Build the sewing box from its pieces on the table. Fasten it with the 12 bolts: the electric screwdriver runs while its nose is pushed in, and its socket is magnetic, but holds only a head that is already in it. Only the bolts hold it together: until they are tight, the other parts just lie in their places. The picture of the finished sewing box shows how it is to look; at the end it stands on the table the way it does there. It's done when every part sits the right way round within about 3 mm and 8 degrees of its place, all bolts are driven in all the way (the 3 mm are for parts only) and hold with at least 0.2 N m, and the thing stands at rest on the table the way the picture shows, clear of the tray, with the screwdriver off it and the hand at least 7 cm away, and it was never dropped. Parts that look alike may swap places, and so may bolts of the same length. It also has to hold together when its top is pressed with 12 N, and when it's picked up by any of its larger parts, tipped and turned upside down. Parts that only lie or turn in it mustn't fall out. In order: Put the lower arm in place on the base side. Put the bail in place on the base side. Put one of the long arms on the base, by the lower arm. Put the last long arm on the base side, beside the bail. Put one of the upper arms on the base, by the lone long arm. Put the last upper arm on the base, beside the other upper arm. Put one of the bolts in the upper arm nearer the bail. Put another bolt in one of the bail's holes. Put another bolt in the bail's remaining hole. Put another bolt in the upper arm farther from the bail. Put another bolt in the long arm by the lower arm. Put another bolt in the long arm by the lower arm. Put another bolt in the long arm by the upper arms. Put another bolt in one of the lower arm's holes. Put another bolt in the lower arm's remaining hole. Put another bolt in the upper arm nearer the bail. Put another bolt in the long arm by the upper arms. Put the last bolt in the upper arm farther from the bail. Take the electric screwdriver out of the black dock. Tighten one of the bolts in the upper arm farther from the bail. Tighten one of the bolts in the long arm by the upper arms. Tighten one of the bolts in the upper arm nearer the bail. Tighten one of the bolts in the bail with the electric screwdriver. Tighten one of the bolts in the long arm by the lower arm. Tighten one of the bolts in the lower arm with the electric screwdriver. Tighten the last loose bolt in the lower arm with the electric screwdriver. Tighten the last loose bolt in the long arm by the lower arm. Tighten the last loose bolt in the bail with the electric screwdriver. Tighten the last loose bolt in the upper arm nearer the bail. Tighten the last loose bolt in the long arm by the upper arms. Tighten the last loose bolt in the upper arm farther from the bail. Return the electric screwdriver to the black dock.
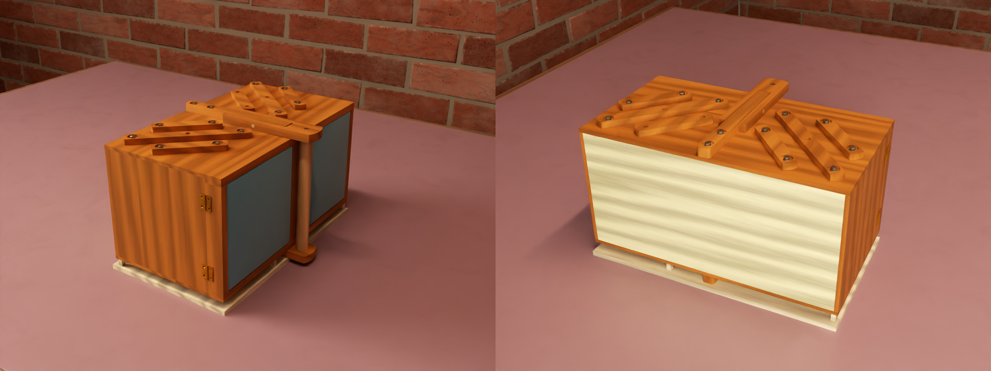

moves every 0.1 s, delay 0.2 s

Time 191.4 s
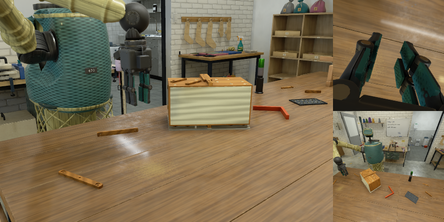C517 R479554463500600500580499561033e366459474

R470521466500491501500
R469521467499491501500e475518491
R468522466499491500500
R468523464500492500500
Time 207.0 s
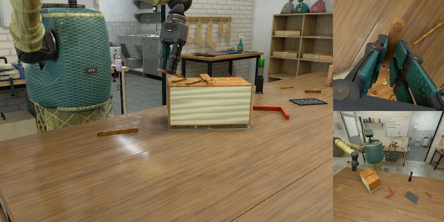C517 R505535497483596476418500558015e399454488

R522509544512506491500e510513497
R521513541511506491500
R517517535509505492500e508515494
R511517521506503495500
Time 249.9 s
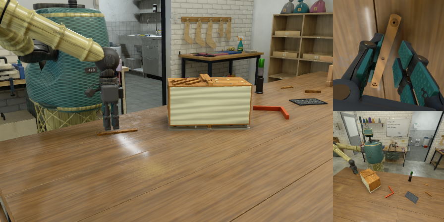C517 R451587501500600500469500595025e351473466

R500508499
R500503501
hold
hold
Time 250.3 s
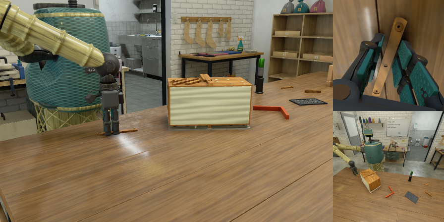C517 R452591500500600501469499595026e352476465

R500500500
R500500500500500500474
hold
hold
hold
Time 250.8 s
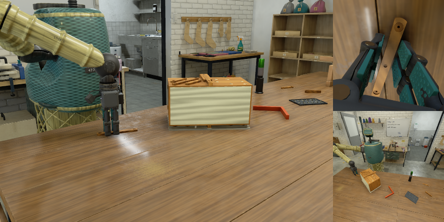C517 R452591500500600501469499595017e352476465

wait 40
R500495500
R501483501e495493503
R503474502499496501500
R509474502498488504500
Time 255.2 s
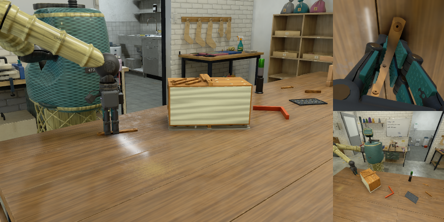C517 R452590500500600501469499595015e351476465

R517478502497481506500e524487506
R522480504496477508500
R524478505495474508500e537486510
R525476506494473507500
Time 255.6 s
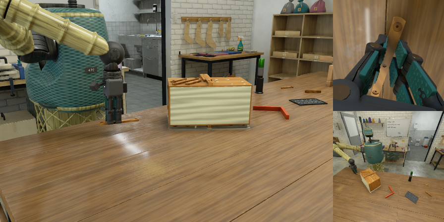C517 R455580500495600498454500589015e355470467

R526476505493473506500
R525478505492473506500e532484514
R524479506491473505500
R523479507491473504500
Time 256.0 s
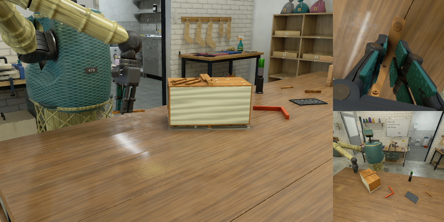C517 R466570502488598486424500565015e370463473

R524478508491473503500e522484515
R525478509491473503500
R525480509491473502500e516487514
R525479509490473500500
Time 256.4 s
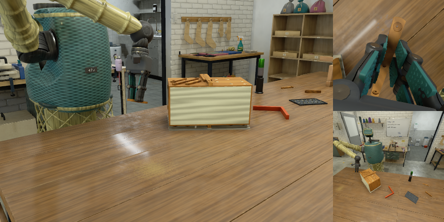C517 R476561505491595469404500529015e381456479

R523477508490473499500e504487511
R521477509491473498500
R520479509491474498500
R518482510492476497500e495492504
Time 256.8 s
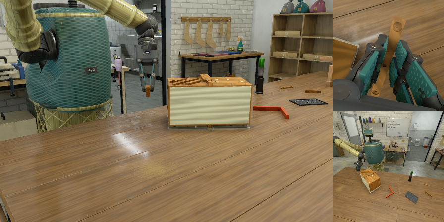C517 R487552509505589455401500489015e387450485

R515486509494481497500
R511490506496487498500
R508493503498491498500
R505496502499495499500
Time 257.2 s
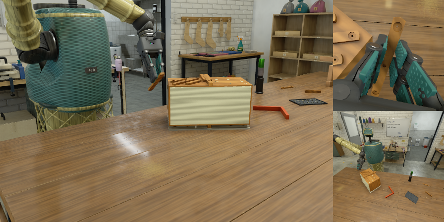C517 R494544513524583450410500456015e385446487

R502498501499498499500
hold
hold
hold
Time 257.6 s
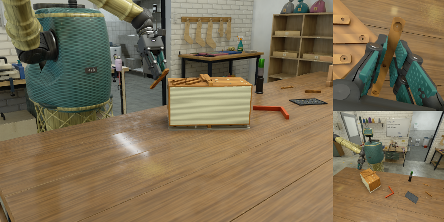C517 R497542513530581450414500448015e384445488

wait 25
R501499500
R509494501502499502500e502503498
R519487502505498503500
R531481503507497504500
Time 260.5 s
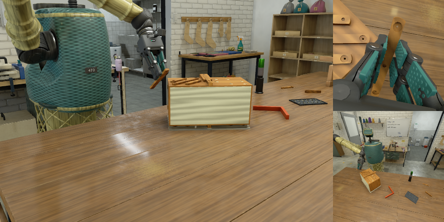C517 R497542513531581450414500448015e385445488

R539476505509496505500e520505503
R545476507510496506500
R547480507510495506500e534513505
R545486506508495506500
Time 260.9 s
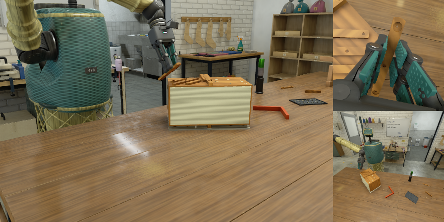C517 R509534515527587459417500445015e390447489

R539492505507496505500e533517506
R529496503506497503500
R520499502504498502500
R521499503504498503500
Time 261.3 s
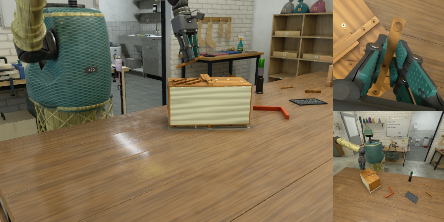C517 R528528518520594473420500439015e405453492

R529501506505498504500
R539506506507497506500e539524512
R544511507508496507500
R547517507509496507500
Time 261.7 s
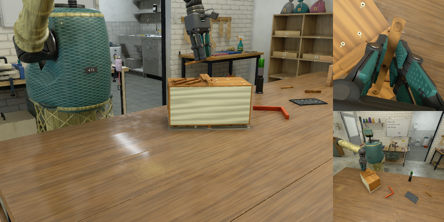C517 R538527519516597481422500437015e415458495

R547521508508496507500e551538526
R541524507507496506500
R533525505505497505500
R521521503503498503500
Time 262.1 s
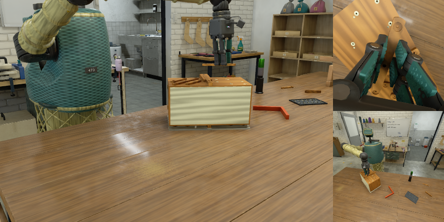C517 R558534522505600495426500432015e436473504

R510518501
R503513499
R500508498
hold
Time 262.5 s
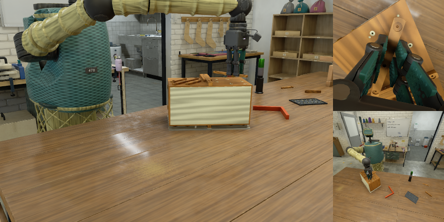C517 R568543524499600501429500430015e448483512

hold
hold
hold
R500500500
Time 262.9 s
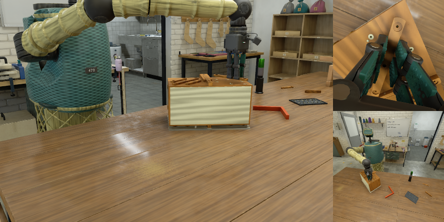C517 R568545523500600500429500430015e448484511

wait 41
R499502500
R499505499
R500506499
R500506499
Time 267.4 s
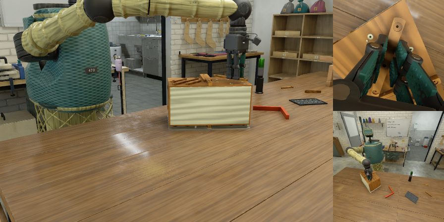C517 R568546523500600500428500430015e448484511

R500505500
R500504499e500505497
R500503499
R500503499
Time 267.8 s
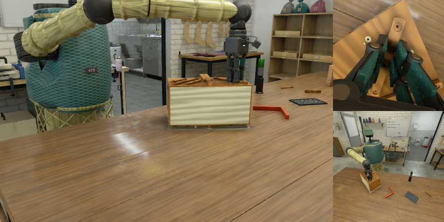C517 R568549523500600500428500430015e448485511

hold
hold
R500500500
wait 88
R500500500500500500515
R500500501500500500506
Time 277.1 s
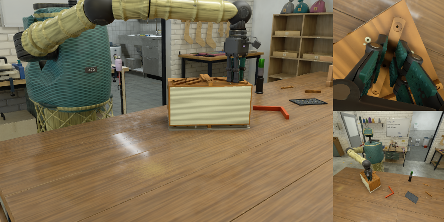C517 R568549523500600500429500430015e448486510

R499498501
R498487501500502500500
R495479501500505500500
R489483506500512500500
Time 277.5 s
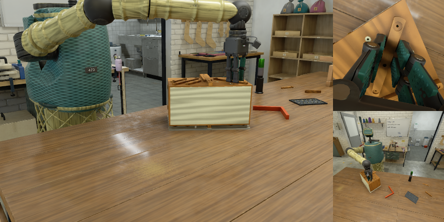C517 R568548523500600500428500430022e448486510

R483493510500520500500
R479497513500525500500e484485489
R477496514500527500500
R477496515501528500500
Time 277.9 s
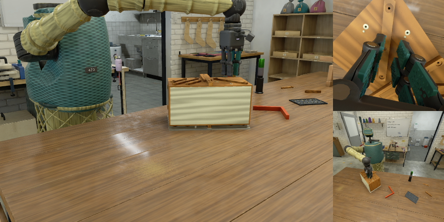C517 R562543526500600500415500448021e444479509

R478497514501528500500
R478498514501528501500e485482495
R478497514500528501500
R477497514500528501500e485481497
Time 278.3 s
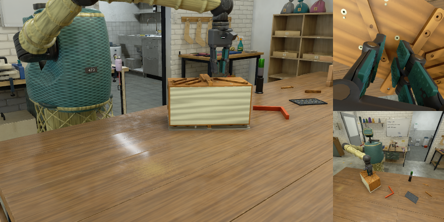C517 R552541532501600500401501487021e436470505

R476496514500528500500
R476496514501528500500
R476497515501528500500
R476497515501528501500e484479503
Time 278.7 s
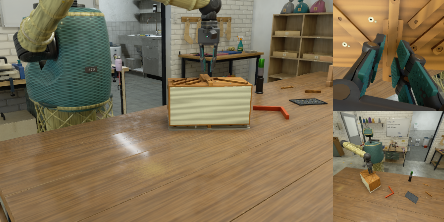C517 R542540538501600500404501528021e430462504

R477497514500527501500
R480498512500524500500
R484498510500520500500e490485504
R488499506501514501500
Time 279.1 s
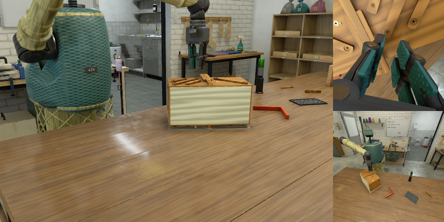C517 R532539544500600500423500564021e423452506

R493500503501509501500
R496499501500505500500
R498498502500503500500
R499499501
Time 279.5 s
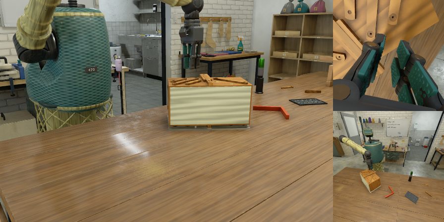C517 R528539546500600500437500578021e420447507

hold
hold
hold
hold
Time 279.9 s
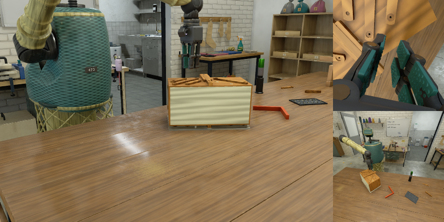C517 R527539546500600500438500579021e419446507

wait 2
R500498500
R500493500e500493500
R500485500e500485500
R500478501e500478500
R500474501e500474500
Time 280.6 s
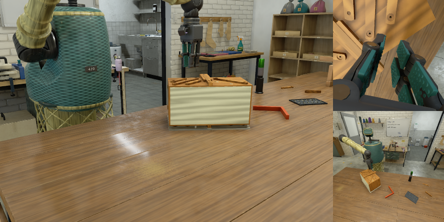C517 R527536546500600500438500579021e419445507

R500471500e500470500
R500468500e501467499
R500468500e502465498
R500469500e503466496
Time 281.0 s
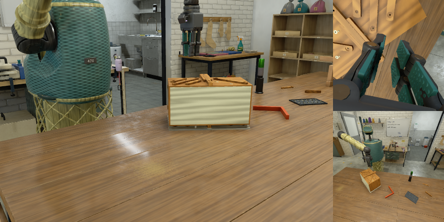C517 R527525546500600500438500579021e419434508

R500474500e504469495
R500479500e504473494
R500487501e505479494
R500494501e504488494
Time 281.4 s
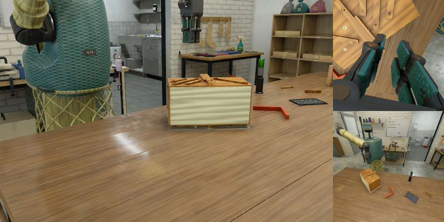C517 R527512546500600500438500579021e418423509

hold
hold
hold
R500498500
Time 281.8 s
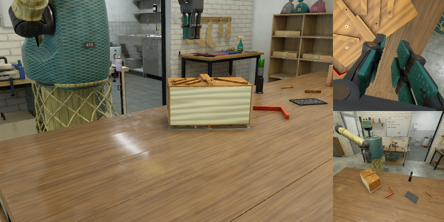C517 R527510547500600500438500579021e419417507

hold
B500500501
R501500503 B500500506
R504500507500499500500 B500500513
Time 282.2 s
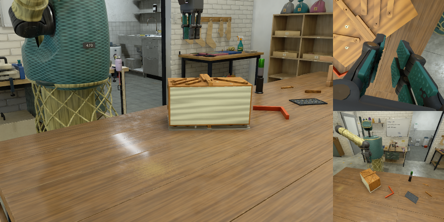C517 R527510547500600500438500579021e419417507

R508499513500497500500 B500500520
R509500516500497500500 B500500527
R509500517500497500500 B500500534
R508500517500497500500 B500500541
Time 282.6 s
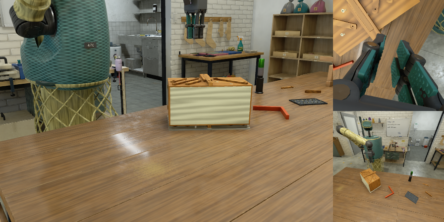C517 R533510557500600501433500574021e425418510

R507500517499497500500 B500500547
R506500517499497500500e510503509 B500500553
R506499517500497500500 B500500558
R504500516500497500500 B500500563
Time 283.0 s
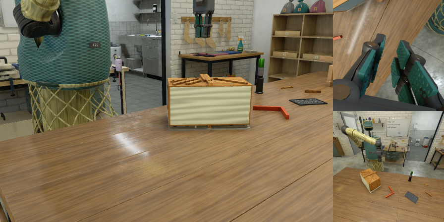C517 R544510584500600500421500562021e444418522

R503500515500497500500 B500500569
R502499515 B500500573
R501500513500498499500 B500500576
R500500511500498499500 B500500579
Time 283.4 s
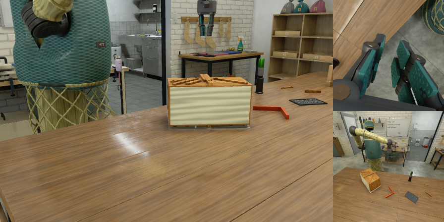C517 R552510623499600500409499541021e467419539

R499499509500498500500 B500500581
R499499508 B500500583
R498500507500499500500 B500500586
R498500506 B500500586
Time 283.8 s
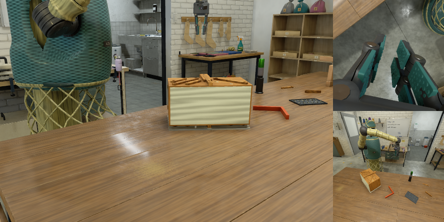C517 R549510668500600500401500516021e487419565

B500500585
B500500585
B500500583
R500500498 B500500581
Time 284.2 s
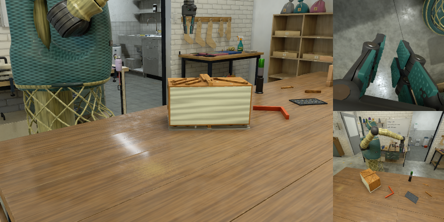C517 R534510711500600500401500490021e501420596

R502500497 B500500579
R502499496 B500500578
R503500495500501500500 B500500573
R505500493e505501492 B500500569
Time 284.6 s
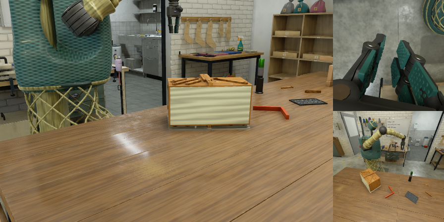C517 R512510745500600500406500466021e507419626

R507499492501502500500 B500500564
R509499492501502500500 B500500560
R510500492500502500500 B500500555
R510500491500503500500 B500500548
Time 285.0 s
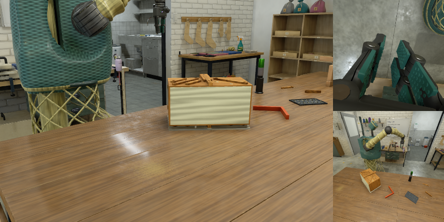C517 R490510766500600500413500450021e508419649

R512500490500503500500 B500500542
R514499489500503500500 B500500536
R514499490500503500500 B500500529
R515499490500503500500e510501488 B500500521
